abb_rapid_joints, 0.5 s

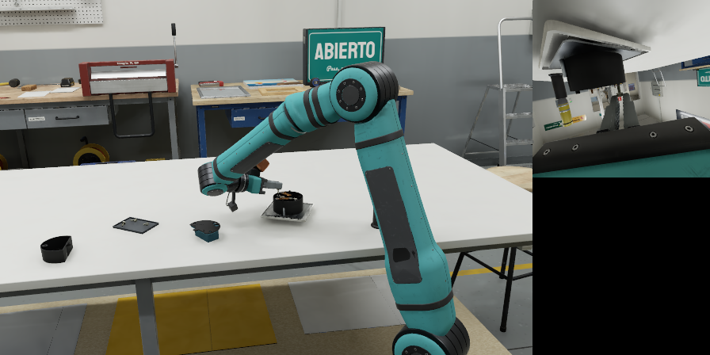R joints -43 14 112 -64 97 127, 625 251 95, 35 -90 -27, 92 38 -6, 8. Camera -814 509 607, 94 -15 -32, -16 -99 -2
MoveAbsJ [-42.7,14.3,111.6,-64.3,97.3,127.3], vmax, fine, tool0;
g_MoveTo 8.3;

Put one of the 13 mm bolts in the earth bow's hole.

MoveAbsJ [-42.7,14.8,112.0,-64.4,97.2,128.0], vmax, fine, tool0;
g_MoveTo 6.9;
